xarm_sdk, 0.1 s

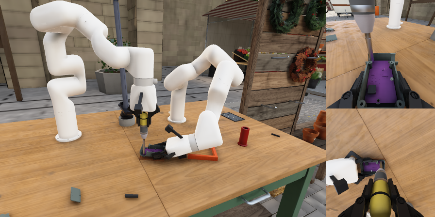R 402 -17 187, -1 0 -100, -50 -87 0, 31. L 411 45 31, -47 -81 -34, -87 50 0, 62. Camera 1054 -230 480, -86 39 -33, 41 91 3
right.set_servo_cartesian([401.8, -17.3, 186.9, 179.9, 0.4, -29.7])
right.set_gripper_position(300)
left.set_servo_cartesian([410.6, 44.6, 30.8, 179.7, -69.9, -119.6])
left.set_gripper_position(591)

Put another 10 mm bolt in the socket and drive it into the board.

right.set_servo_cartesian([400.8, -18.4, 183.2, 180.6, 0.2, -29.7])
right.set_gripper_position(0)
left.set_servo_cartesian([410.6, 44.5, 30.8, 179.9, -69.9, -119.8])
left.set_gripper_position(500)
